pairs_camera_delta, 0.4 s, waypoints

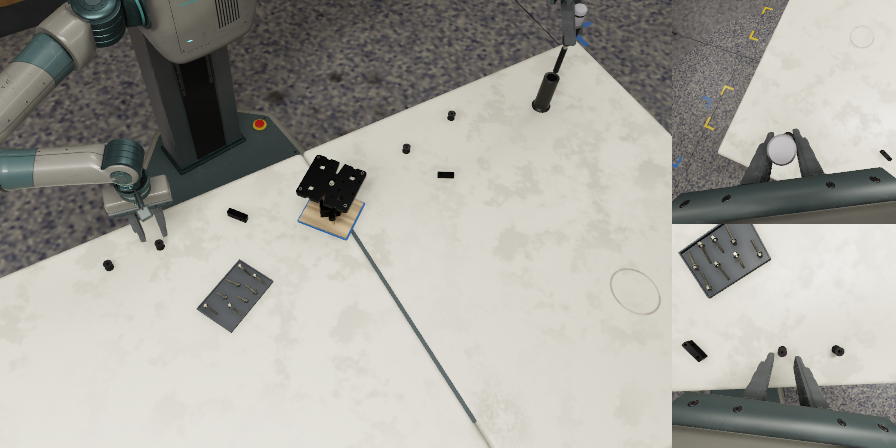R -403 18 1523, -1 52 85, -95 25 -17, 36. L 549 -437 1598, 28 65 70, -53 71 -45, 33. Base. Camera 2128, 1 -53 -85

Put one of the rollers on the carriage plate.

R: position x=+0 y=+0 z=+0 rotation rx=+0.1 ry=+0.1 rz=+0.0 | L: position x=-5 y=+36 z=+54 grip=-14 | base forward=+0 left=+0 turn_left=+0.0
